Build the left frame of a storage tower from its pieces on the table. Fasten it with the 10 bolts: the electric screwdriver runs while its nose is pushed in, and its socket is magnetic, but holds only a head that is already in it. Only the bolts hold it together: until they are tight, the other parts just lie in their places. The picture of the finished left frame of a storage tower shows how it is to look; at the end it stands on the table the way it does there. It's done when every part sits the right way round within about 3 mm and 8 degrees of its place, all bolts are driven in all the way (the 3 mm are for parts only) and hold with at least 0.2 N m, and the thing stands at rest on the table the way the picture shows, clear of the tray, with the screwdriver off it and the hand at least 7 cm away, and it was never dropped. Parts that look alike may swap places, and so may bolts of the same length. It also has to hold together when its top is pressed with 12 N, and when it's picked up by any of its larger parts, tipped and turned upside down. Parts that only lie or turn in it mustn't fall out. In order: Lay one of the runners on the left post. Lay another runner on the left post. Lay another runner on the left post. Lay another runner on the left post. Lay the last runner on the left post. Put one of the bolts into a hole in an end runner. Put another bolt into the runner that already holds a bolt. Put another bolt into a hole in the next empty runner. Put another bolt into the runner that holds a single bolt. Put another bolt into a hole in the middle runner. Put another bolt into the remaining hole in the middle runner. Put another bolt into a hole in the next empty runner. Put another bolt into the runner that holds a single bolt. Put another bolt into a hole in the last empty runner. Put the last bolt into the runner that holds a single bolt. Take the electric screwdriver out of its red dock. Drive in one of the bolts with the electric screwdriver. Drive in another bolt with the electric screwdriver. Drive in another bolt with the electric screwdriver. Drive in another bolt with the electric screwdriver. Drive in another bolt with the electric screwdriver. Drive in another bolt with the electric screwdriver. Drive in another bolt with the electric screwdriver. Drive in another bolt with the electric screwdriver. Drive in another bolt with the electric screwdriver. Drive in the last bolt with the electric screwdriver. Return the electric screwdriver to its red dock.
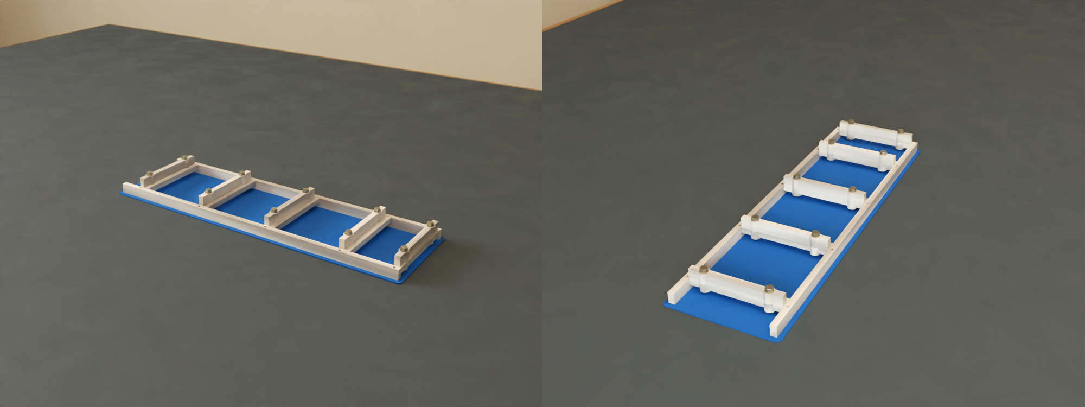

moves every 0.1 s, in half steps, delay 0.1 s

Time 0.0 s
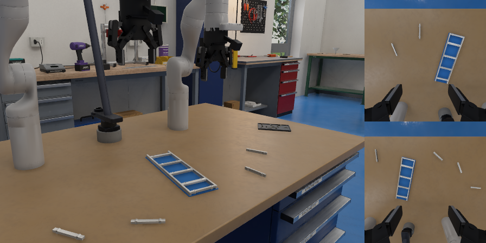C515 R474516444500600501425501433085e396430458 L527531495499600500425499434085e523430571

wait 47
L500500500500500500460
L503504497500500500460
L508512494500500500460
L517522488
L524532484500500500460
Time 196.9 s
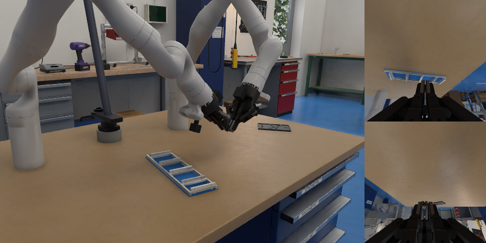C515 R537570492554570547434500575014e437468426 L544571498454579458567499426002e547444559

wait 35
R503502500
R506504503
R506504503
R506504503
R504504501
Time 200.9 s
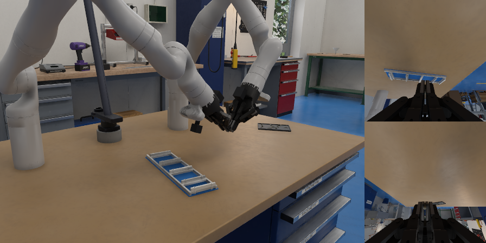C515 R538571492554570547434500575014e438468426 L544571498454579458567499426002e547444559

R502504504
hold
R500502500
R500502500500500500486
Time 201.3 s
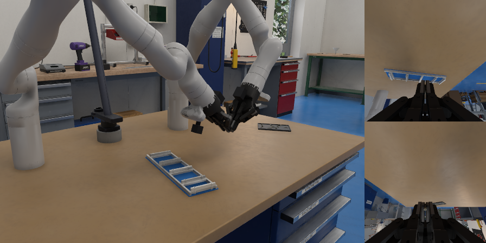C515 R538572493554570547434500575014e439469426 L544571498454579458567499426002e547444559

hold
hold
hold
hold
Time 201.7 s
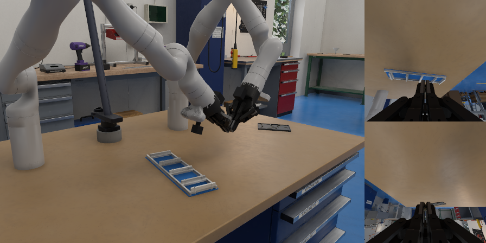C515 R538572493554570547434500575006e439469426 L544571498454579458567499426002e547444559

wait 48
L500500500500500500504
hold
hold
hold
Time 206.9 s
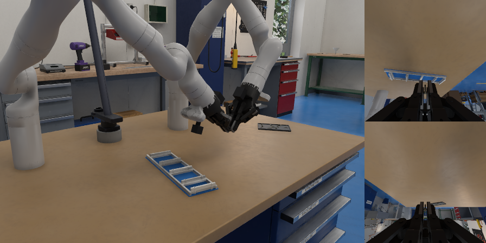C515 R538572493554570547434500575006e439469426 L544571498454578458567499426010e547444559

L500498500
R500498500 L501494501
R499496499 L506490505
R494494497500498500500 L512488514503498500503
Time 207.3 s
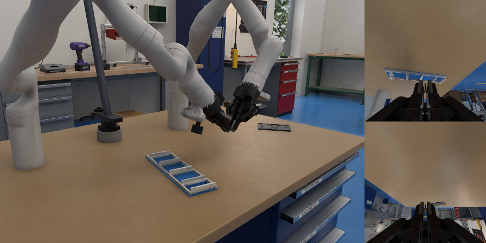C515 R538572493554570547434500575006e439469426 L545571498454578458567499426010e547443559

R490492499497496500500 L519488523506494503500
R486492506491492497500 L528488535511490505500e492494503
R484490517487488496500 L535492547516486507495
R480492528481482493500 L544494558522480509500
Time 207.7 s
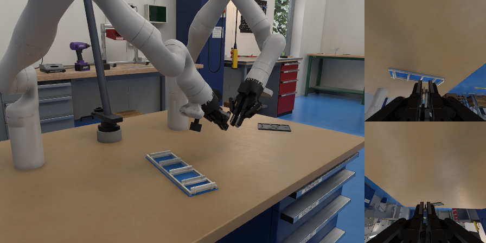C515 R536570493553571547431504572006e437467427 L550568504455580460571505430013e545442561

R476492538477476492500 L553500572529474510500
R473498552473468491500 L558506582533470512500
R475500564469464490500 L558514585536468512500
R474504569466460490500 L561518587537466510500
